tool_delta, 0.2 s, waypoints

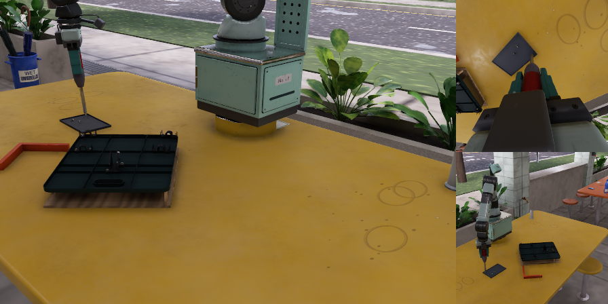R -456 319 1385, 5 100 3, -23 -2 97, 35. Camera 479, 1 39 92, 100 -2 0

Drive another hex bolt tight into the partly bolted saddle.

R519488500495485475490
